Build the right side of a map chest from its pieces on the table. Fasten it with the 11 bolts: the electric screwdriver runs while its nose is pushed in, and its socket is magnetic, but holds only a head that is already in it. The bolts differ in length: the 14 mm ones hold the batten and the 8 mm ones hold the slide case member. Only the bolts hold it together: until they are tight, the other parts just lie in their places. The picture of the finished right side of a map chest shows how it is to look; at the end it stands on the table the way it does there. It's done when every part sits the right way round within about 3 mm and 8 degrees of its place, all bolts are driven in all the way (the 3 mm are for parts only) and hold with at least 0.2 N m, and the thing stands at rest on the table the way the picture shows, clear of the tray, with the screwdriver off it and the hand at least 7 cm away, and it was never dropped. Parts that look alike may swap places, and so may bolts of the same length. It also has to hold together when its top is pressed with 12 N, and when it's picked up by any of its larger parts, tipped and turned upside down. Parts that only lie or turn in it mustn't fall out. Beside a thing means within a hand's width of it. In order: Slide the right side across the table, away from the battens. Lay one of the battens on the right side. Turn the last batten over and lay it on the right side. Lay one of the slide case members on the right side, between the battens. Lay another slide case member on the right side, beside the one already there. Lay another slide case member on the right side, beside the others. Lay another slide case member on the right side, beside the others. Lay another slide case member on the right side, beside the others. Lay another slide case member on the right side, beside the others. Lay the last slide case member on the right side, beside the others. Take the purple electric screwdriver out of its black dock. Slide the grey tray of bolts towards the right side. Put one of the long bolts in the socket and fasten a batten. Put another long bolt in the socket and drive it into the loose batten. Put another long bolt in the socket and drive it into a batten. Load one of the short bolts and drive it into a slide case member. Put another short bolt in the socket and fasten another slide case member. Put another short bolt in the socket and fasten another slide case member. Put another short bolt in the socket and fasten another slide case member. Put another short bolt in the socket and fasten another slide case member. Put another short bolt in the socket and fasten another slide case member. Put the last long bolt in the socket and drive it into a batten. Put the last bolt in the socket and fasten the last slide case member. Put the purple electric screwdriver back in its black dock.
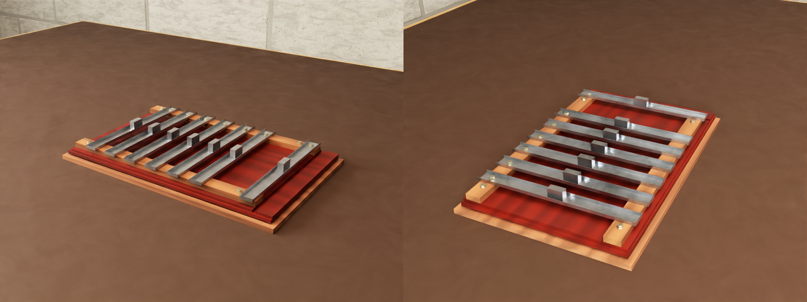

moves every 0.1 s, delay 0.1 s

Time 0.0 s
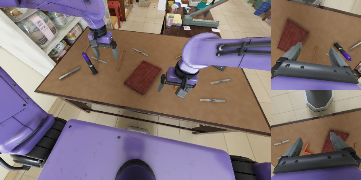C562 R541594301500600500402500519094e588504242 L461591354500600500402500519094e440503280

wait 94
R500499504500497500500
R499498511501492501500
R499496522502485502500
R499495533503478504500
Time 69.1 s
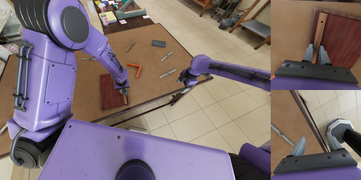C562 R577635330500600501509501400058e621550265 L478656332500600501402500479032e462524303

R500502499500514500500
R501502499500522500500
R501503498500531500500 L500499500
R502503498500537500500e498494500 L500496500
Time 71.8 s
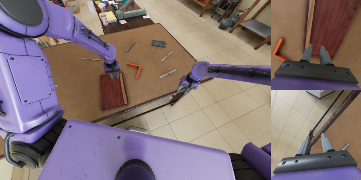C562 R581641327500600500407500538038e613537267 L464635352500600501402500479029e445516300

R496500503 L495500499500499500500 B500500510
R493500505500498500500 L491500498500498500500 B500500516
R490500508500497500500 L487500497499497500500 B500500521
R488500509500497500500 L486500496499497500500 B500500526
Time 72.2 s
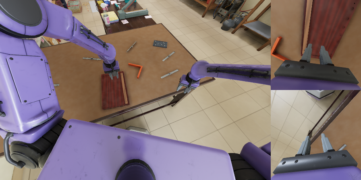C562 R580641327500600500407500537038e612537268 L463635351499600501403500478029e444516300

R487500509500497500500 L485500495500497500500 B500500532
R487500509500497500500 L485500495500497500500 B500500538
R487500508500496500500 L485500495500497500500 B500500542
R487499508 L486500495500497500500 B500500547
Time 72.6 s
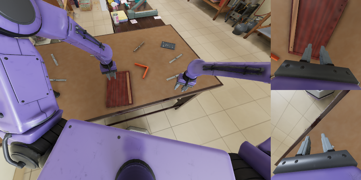C562 R576641330500600500406500534038e610537271 L458635350499600500403499474029e442515299

R488499508501497500500 L486500495500497500500 B500500552
R488500508500497500500 L486500495500497500500 B500500557
R488500507500497500500e496505507 L487500495500497500500 B500500561
R489500507500497500500 L488500495500497500500 B500500565
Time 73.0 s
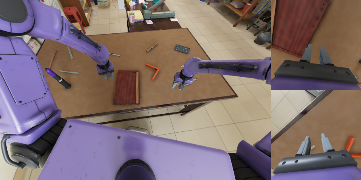C562 R572641333500600500405500530038e607537274 L454635348500600500404500471029e439514298

R490499507500497500500 L488500495500497500500 B500500568
R491500506500497500500 L489499496 B500500572
R490499506 L490500496500498500500 B500500576
R490500505501498500500 L490500496500498500500 B500500579
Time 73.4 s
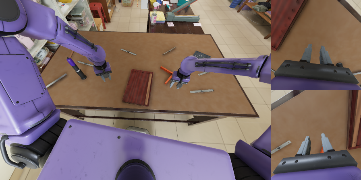C562 R569641335500600499404501527038e605538277 L450635347500600500405500468029e438514297

R491500505501498500500 L490500496500497500500 B500500581
R492500504 L491500496 B500500584
R493500504500498500500 L492499496500498500500 B500500587
R493499503 L493500496 B500500589
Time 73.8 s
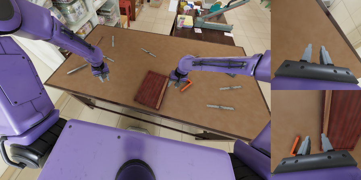C562 R566641337500600500403500525038e604539278 L447635346500600500406500466029e436513296

R494499503500498500500 L493500497500498500500 B500500590
R495499502 L495500497 B500500591
R496500502 L496500498 B500500592
R497500501 L497499498 B500500592
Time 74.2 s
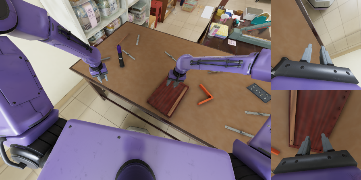C562 R564641338500600500403500523038e602539280 L445635345500600500407500464029e435513295

R498500501 B500500593
B500500593
R499500500500499500500 L499500499 B500500592
L500500500 B500500591
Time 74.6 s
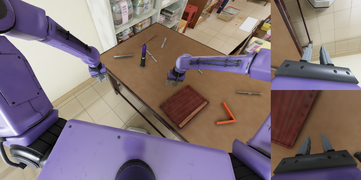C562 R563641338500600500403500523038e602539280 L444635344500600500407500464029e435512295

R501500499500500500500 L501500500 B500500590
R502500499 L502500501 B500500589
R503499498 L503500501 B500500586
R504499497500501500500 L504500501500501501500 B500500584
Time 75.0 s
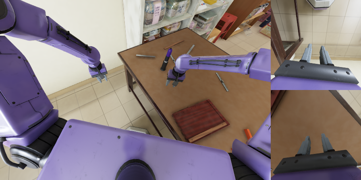C562 R563641338500600500403500522038e602539280 L444635344500600500407500464029e435513295

R505499497 L505499501 B500500582
R506500497500501500500 L506499502 B500500579
R506500496500502500500 L506499502500501500500 B500500576
R507500496 L507500503500502500500 B500500572
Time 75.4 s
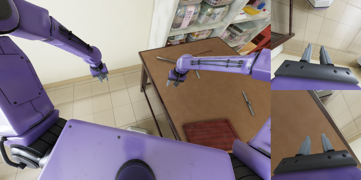C562 R565641338500600500403500523038e602539279 L445635345499600500407499464029e436513296

R507500495500502500500 L508500503 B500500569
R508500495500502500500 L509500504500503500500 B500500564
R509500494500502500500 L510500504 B500500560
R510500494500503500500 L511500504500503500500 B500500556
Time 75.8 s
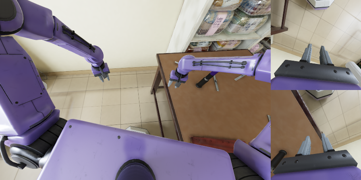C562 R567641336500600500403500525038e604538278 L448635346499600500406499466029e438513297

R510500494 L511500504 B500500552
R510500494500503500500 L511500504500503500500 B500500547
R511500493500503500500e510500491 L512499504 B500500542
R512500492500503500500 L513499504500503500500 B500500537
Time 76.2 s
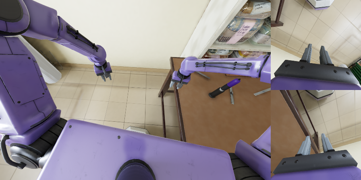C562 R570641334500600500404500528038e606537276 L451635347499600500405499469029e439514298

R512500491500503500500 L514499504500503500500 B500500531
R513500491500503500500 L515500504500504500500 B500500526
R513500491500503500500 L515500505 B500500520
R513500491500503500500 L515500505500503500500 B500500515
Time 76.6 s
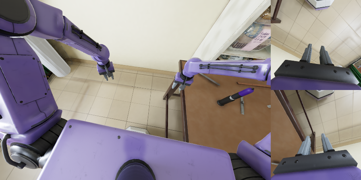C562 R574641332500600500405500531038e609537273 L455635349499600500404499472029e441515299

R513500491500504500500 L515500505500503500500 B500500509
R512499491 L515500504501504500500
R512500491500503500500 L515500504
R510500492500503500500 L512500503500503500500
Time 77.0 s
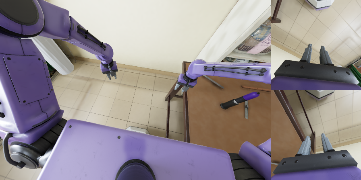C562 R578641329500600500406500535038e611537270 L460635351499600500403499476029e444516300

R507500494 L509500502
R504500496 L505500502
hold
hold
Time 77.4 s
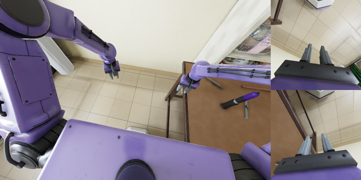C562 R580641327500600500407500537038e613536267 L464635351499600500402499478029e445516300

hold
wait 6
B501500500
B505500500
B512500499
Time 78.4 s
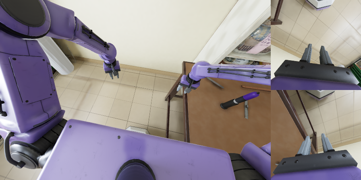C562 R580641327500600500407500537038e613536267 L464635352499600500402499478029e445517300

R501501500 L501501501 B521500498
R502501501 L502501503 B529500497
B537500497
L502501502 B545500497
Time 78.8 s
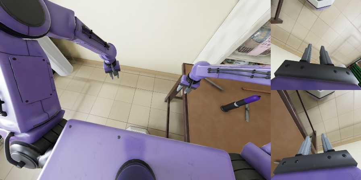C562 R581641327500600500407500537038e613536268 L464635352499600500402499478029e446517301

R501500500500501500500 L502501501500501500500 B551500496
R501501500 B557500495
R502501500 L502501501 B562500495
L502500501 B567500495
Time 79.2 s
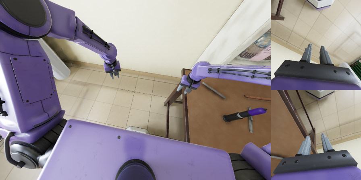C562 R581641326500600500407500538038e613536267 L465635352499600500402499479029e446517301

R501500500 B571499494
R501500499 L501500501 B574499493
B575499495
R500501500 L500500500 B576500496
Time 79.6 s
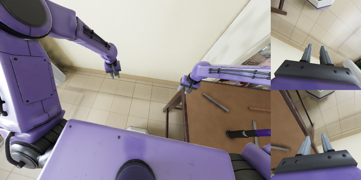C562 R581641326500600500408500538038e613536266 L465635352499600500402499479029e446517301

B576500495
B575500494
R500500500 L500500500 B573499493
B570499494
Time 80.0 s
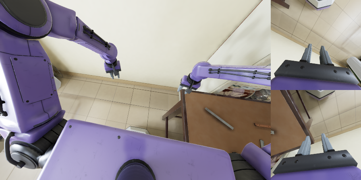C562 R581641326500600500408500538038e613536266 L465635352499600500402499479029e446517300

B567500496
R499499500 L499499499 B562500498
L497500499 B557500496
L499500499 B551500495
